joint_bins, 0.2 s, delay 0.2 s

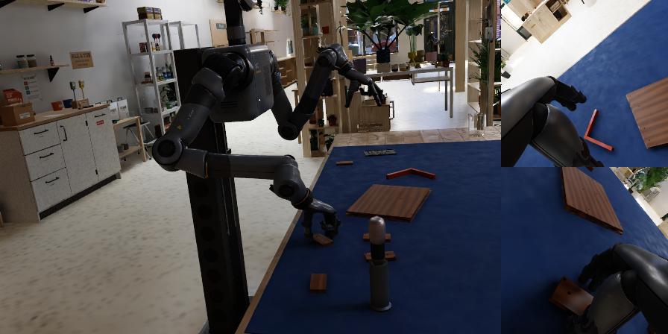R joints -33 36 -3 121 55 -52 -41, 340 -307 20, 0 1 -100, 74 68 1, 46, tips 17 15 124, 26 78 125, 6 77 125, -13 40 67. L joints 9 16 -7 144 10 -113 20, 450 230 326, 0 0 -100, -100 0 0, 96, tips 17 13 122, 29 -106 123, 6 -107 125, -13 -40 67. Torso joints 728. Base. Camera 549 -1536 576, -30 92 -25, 95 28 -11

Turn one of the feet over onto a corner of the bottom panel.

129 128 127 125 129 129 127 121 128 128 128 128 128 128 128 128 128 128 128 128 128 128 128 127 128 128 128 255 128 128 128 128 128 128 128 128 128 128 128 128 128 128 128 128
